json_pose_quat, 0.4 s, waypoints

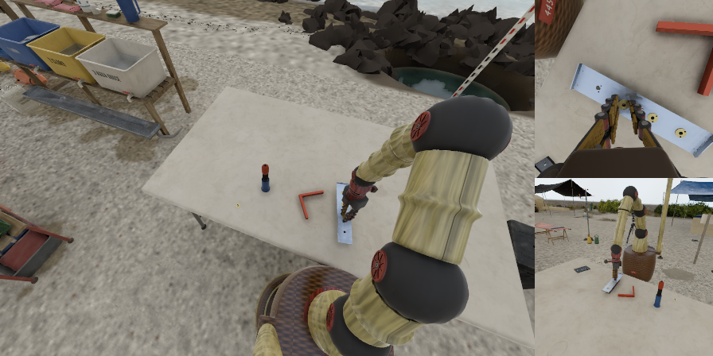R 443 -99 75, -13 -8 -99, 86 49 -15, 21. Base. Camera 46 201 951, 52 8 -85, 16 -99 0
{"arm": {"position": [0.443, -0.099, 0.075], "rotation": [0.038, -0.503, -0.861, 0.067], "gripper": 0.021}, "base": [0.000, 0.000, 0.000]}

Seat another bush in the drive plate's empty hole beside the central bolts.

{"arm": {"position": [0.445, -0.100, 0.071], "rotation": [0.041, -0.502, -0.861, 0.064], "gripper": 0.018}}
